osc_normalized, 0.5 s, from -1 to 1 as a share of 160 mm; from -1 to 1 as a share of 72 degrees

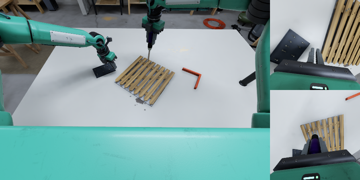R 704 -88 208, 0 -1 -100, -65 -76 1, 29. L 636 148 62, 3 -29 -96, -51 -83 23, 7. Base. Camera 125 1 601, 52 0 -86, 1 -100 0

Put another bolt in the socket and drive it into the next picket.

[0.000, 0.000, 0.000, 0.000, 0.000, 0.000, 1.00, 0.111, 0.280, -0.069, 0.130, 0.091, 0.463, 0.84, 0.000, 0.000, 0.000]
